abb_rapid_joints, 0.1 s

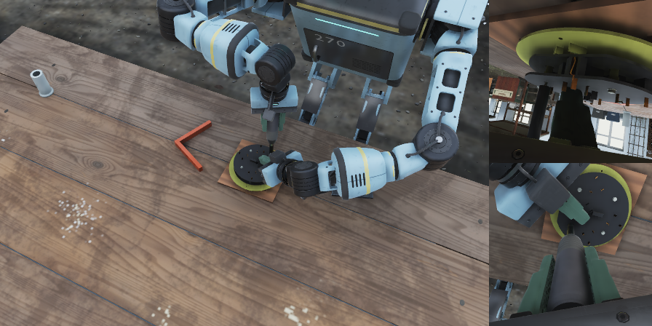R joints 127 28 -89 110 -83 92 53, 448 -84 183, 1 0 -100, 48 -88 0, 31. L joints 100 13 -88 72 127 -61 100, 472 -95 53, -41 -71 -56, 87 -50 0, 0. Torso joints 367. Base. Camera 1141 199 1068, -51 -27 -82, -44 90 -3
T_ROB_R: MoveAbsJ [127.4,28.4,-89.3,110.4,-82.6,91.6,53.4], vmax, fine, tool0;
T_ROB_R: g_MoveTo 31.0;
T_ROB_L: MoveAbsJ [99.7,13.4,-87.8,72.2,127.1,-60.9,100.4], vmax, fine, tool0;
T_ROB_L: g_MoveTo 0.0;
Set_torso [366.6];
Set_base [0.0,0.0,0.0];

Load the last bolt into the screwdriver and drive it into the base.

T_ROB_R: MoveAbsJ [126.8,28.5,-89.6,110.4,-82.9,91.3,53.3], vmax, fine, tool0;
T_ROB_R: g_MoveTo 0.5;
T_ROB_L: MoveAbsJ [99.6,13.2,-88.3,71.9,126.7,-60.8,100.5], vmax, fine, tool0;
